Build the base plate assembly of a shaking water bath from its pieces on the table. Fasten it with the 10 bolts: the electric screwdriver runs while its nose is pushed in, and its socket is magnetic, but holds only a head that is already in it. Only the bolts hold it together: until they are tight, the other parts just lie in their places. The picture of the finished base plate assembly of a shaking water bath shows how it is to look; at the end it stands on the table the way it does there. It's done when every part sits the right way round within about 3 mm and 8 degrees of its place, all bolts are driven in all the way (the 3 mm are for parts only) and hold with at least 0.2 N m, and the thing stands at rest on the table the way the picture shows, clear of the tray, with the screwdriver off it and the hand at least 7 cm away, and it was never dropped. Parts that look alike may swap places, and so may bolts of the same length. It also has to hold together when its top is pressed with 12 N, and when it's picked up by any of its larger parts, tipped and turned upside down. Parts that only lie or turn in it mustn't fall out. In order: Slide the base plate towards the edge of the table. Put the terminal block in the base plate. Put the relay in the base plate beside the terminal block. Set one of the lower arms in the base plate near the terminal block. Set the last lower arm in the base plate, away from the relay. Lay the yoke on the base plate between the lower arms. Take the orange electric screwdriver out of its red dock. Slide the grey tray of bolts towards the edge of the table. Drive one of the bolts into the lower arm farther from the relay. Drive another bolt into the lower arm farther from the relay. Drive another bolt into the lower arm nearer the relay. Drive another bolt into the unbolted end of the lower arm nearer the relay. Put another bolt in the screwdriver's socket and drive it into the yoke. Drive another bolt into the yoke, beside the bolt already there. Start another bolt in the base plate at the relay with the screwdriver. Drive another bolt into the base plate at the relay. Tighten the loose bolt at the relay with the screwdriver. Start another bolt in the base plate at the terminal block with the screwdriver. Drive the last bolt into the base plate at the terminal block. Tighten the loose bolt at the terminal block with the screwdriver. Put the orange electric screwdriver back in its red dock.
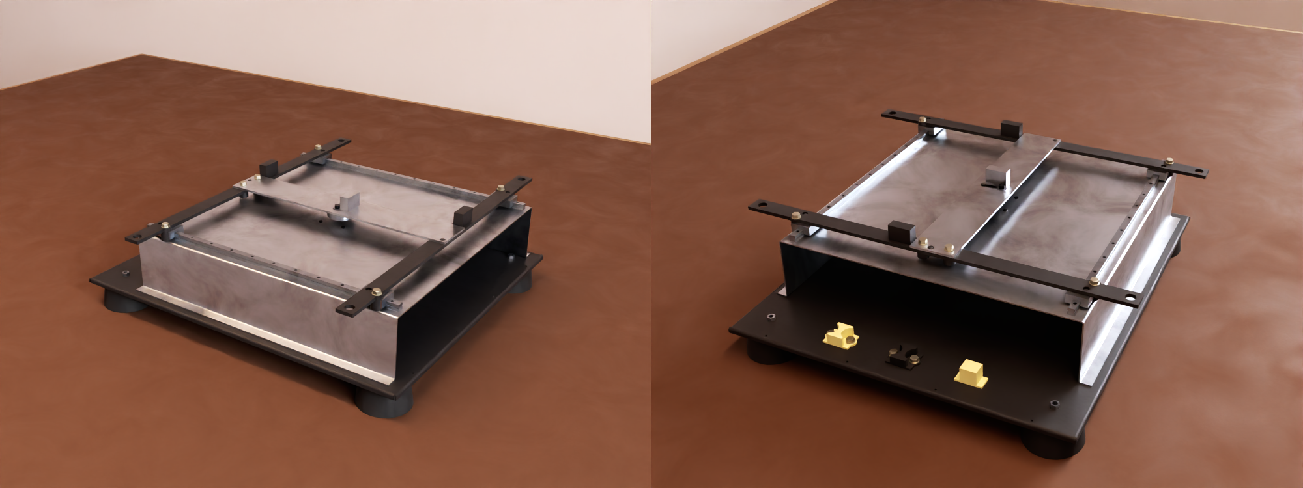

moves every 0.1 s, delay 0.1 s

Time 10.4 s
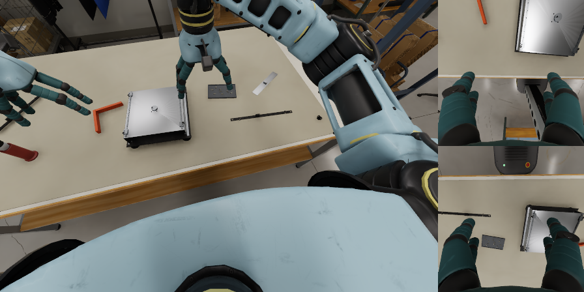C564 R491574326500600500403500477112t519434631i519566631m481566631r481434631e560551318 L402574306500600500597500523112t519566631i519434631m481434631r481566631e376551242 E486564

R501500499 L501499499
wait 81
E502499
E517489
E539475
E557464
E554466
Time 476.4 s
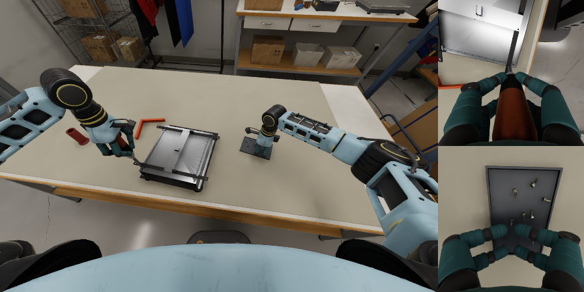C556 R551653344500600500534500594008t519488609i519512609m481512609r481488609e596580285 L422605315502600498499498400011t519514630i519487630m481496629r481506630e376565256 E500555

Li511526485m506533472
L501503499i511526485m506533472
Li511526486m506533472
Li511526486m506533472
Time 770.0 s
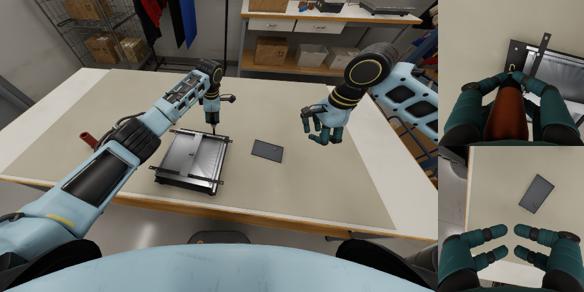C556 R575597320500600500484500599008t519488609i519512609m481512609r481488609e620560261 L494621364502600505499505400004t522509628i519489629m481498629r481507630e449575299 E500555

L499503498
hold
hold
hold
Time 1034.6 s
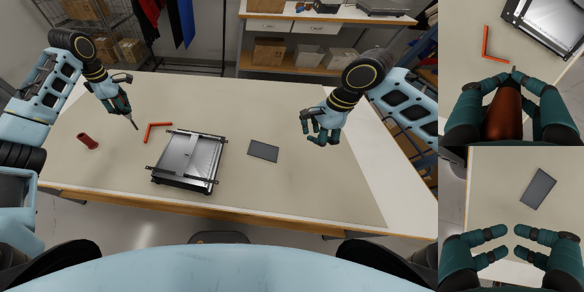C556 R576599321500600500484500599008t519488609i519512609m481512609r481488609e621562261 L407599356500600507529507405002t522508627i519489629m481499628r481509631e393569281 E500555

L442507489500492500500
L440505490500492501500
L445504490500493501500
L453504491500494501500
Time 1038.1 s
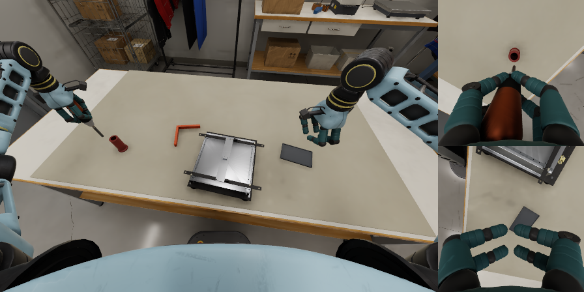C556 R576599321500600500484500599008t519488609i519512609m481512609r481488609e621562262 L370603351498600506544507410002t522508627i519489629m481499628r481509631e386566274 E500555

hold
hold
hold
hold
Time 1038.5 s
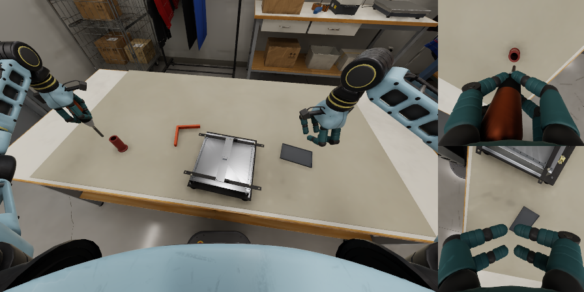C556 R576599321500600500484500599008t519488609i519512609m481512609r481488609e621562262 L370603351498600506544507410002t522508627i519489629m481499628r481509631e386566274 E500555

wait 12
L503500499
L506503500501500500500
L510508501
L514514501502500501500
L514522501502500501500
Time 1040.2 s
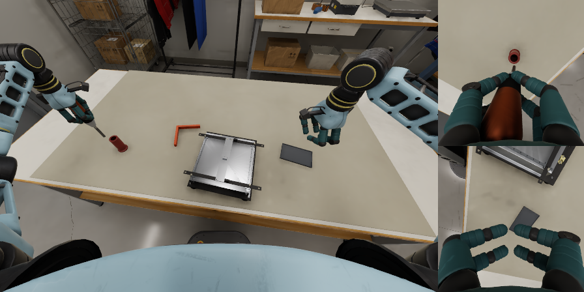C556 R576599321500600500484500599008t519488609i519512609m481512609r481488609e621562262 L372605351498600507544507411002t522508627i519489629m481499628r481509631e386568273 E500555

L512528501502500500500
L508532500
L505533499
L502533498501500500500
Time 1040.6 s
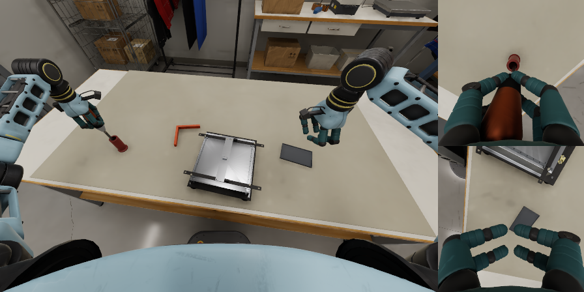C556 R576599321500600500484500599008t519488609i519512609m481512609r481488609e621562262 L376614352497600509544509411002t522508627i519489629m481499628r481509631e386571272 E500555

L501532498
L500527498
L500520499
L500511499
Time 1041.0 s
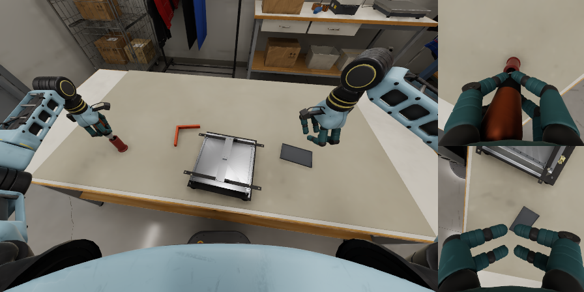C556 R576599321500600500484500599008t519488609i519512609m481512609r481488609e621562262 L376626352497600509544509411002t522508627i519489629m481499628r481509631e386575271 E500555

hold
hold
hold
hold
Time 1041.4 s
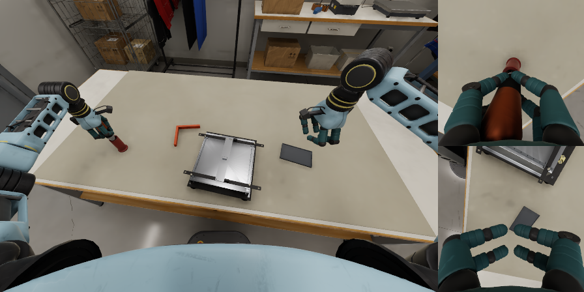C556 R576599321500600500484500599008t519488609i519512609m481512609r481488609e620562262 L376629353497599510544510411002t522508627i519489629m481499628r481509631e387576271 E500555

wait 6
L500503499
L500505499
L500506499
L500499499
hold
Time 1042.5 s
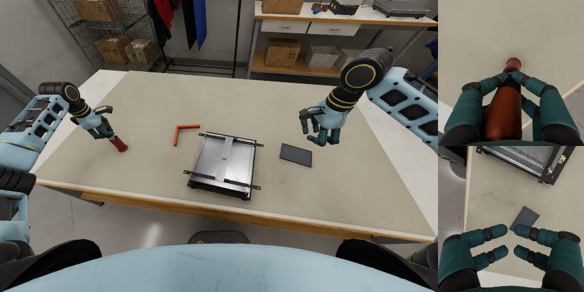C556 R576599322500600500484500599008t519488609i519512609m481512609r481488609e620562262 L375629353497599510544510411002t522508627i519490629m481499628r481509631e386576272 E500555

hold
hold
hold
hold
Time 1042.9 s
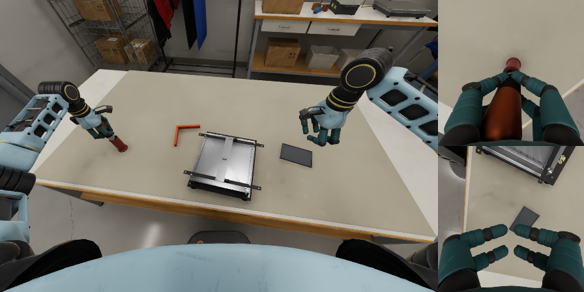C556 R576599321500600500484500599008t519488609i519512609m481512609r481488609e621562262 L376629352497600509544510411002t522508627i519489629m481499628r481509631e387576271 E500555

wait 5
L500500498t498489494i500524485m500522484r500470480
Lt498502499i500508495m500503496r500488492
Lt497523504i500483502m500475504r500517501
Lt497532504i500470502m500461503r500532500
Lt497533503i500467502m500457503
Lt499516500i500473499m500460499
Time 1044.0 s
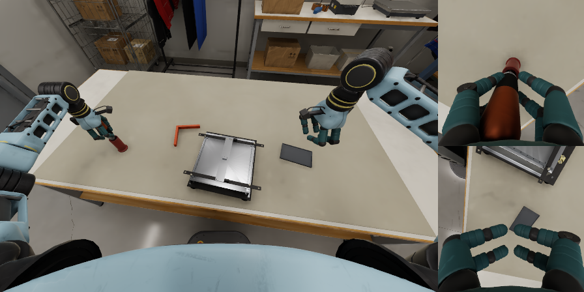C556 R576599321500600500484500599008t519488609i519512609m481512609r481488609e621562262 L376629352497600509544510411033t520526631i519477631m481487630r481520631e387576271 E500555

L501499499i500490499m500485499
Lt500499500i500499500m500499500r500504500
Li500504500
hold
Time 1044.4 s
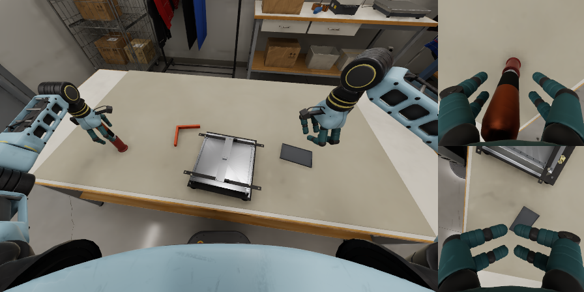C556 R576599321500600500484500599008t519488609i519512609m481512609r481488609e621562262 L376629352497600510544510411070t519542631i519456631m481455631r481540631e387576271 E500555

Lm500503500
hold
Lm500501500
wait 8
L500498499
L500496500
L501492500
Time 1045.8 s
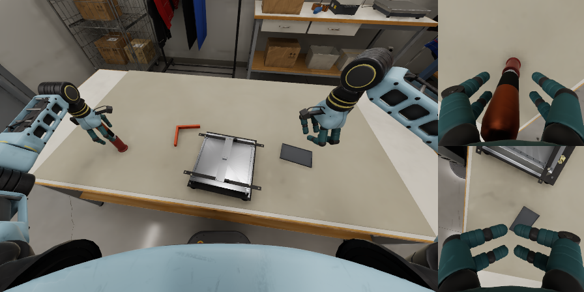C556 R576599321500600500484500599008t519488609i519512609m481512609r481488609e621562262 L376629352497600510544510411067t519541631i519458631m481459631r481541631e387576271 E500555

L501485500
L501476500
L501466500499500500500
L501458499497500500500
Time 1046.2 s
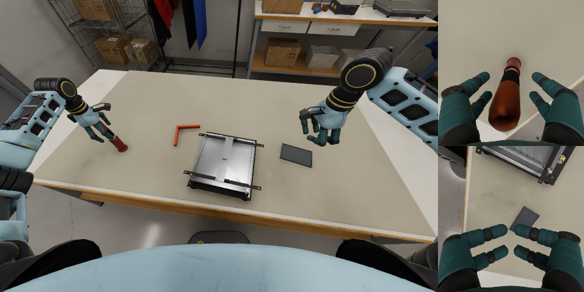C556 R576599321500600500484500599008t519488609i519512609m481512609r481488609e621562262 L376624353497600510544510411067t519541631i519458631m481459631r481541631e386575271 E500555

L501453499496500499500
L500451499495500499500
L499452499495500499500
L499457499495500499500
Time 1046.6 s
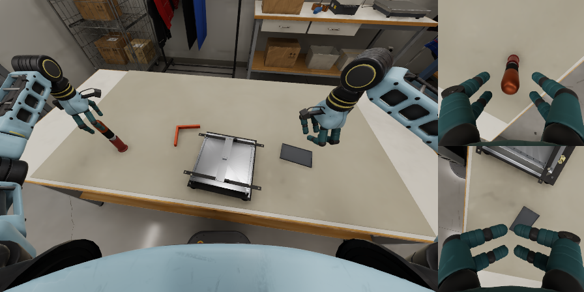C556 R576599321500600500484500599008t519488609i519512609m481512609r481488609e621562262 L376609353498600506544506410066t519541631i519458631m481459631r481541631e387569275 E500555

L499466499496500499500
L501476499497500499500
L501487499498500500500
L501494499
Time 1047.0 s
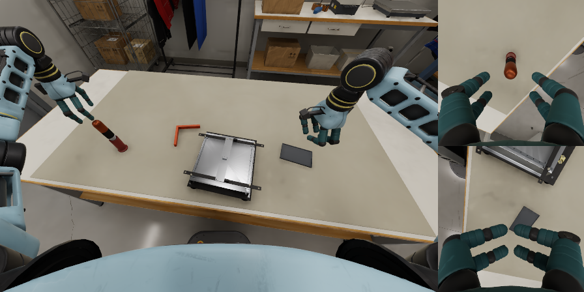C556 R576599321500600500484500599008t519488609i519512609m481512609r481488609e621562262 L376596353500600501544501410066t519541631i519458631m481459631r481541631e391563281 E500555

hold
hold
hold
hold
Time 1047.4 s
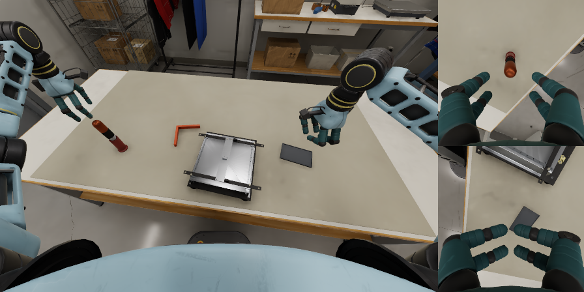C556 R576599321500600500484500599008t519488609i519512609m481512609r481488609e621562262 L376595353500600500544500410066t519541631i519458631m481459631r481541631e391562281 E500555

hold
hold
hold
hold
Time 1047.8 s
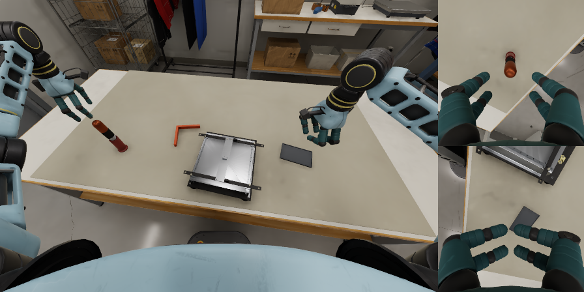C556 R576599321500600500484500599008t519488609i519512609m481512609r481488609e621562262 L376595353500600500544500410066t519541631i519458631m481459631r481541631e391562281 E500555

hold
hold
hold
hold
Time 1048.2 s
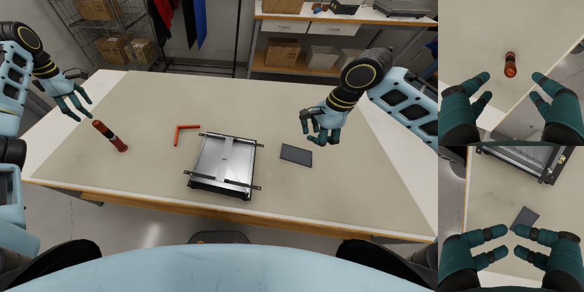C556 R576599321500600500484500599008t519488609i519512609m481512609r481488609e621562262 L376595353500600500544500410066t519541631i519458631m481459631r481541631e391562281 E500555

done
